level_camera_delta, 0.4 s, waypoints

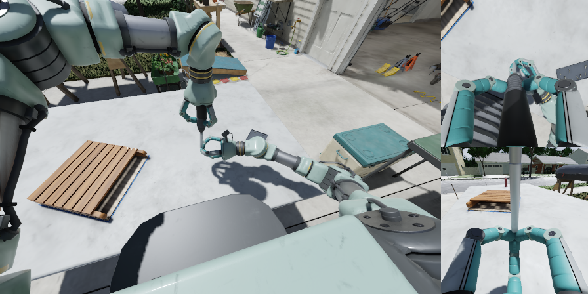R -83 488 387, -99 14 8, 14 50 86, 0, tips 0 -7 133, 6 4 133, -6 3 132. L -68 333 387, -10 99 2, 30 1 95, 28, tips 0 22 133, 16 -12 133, -21 -10 133. Base. Head -15 50. Camera 1355, 0 77 63, 100 0 0

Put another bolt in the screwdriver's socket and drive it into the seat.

R498500500500500500500t500504497i494496495m504498497 L474499490508477481485t500484488i484513487m517511489 B500500500 E501500
